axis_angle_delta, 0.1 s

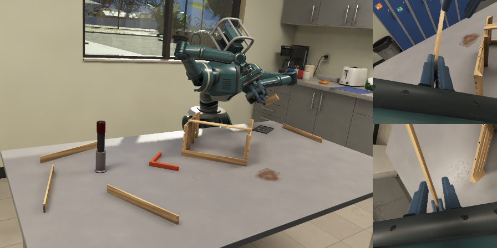R 522 -169 296, 54 33 -77, -37 -74 -57, 26. L 493 -95 240, 94 -25 -21, -33 -76 -56, 5. Base. Camera 1710 -1431 589, -79 55 -28, 55 83 8

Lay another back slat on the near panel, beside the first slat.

right position: 0.1 1.8 -0.4; rotation: -0.60 -0.62 0.51 2.9
left position: -0.1 0.0 -0.3; rotation: 0.50 0.74 0.46 0.4; gripper: 0.0
base: 0.0 0.0 0.0
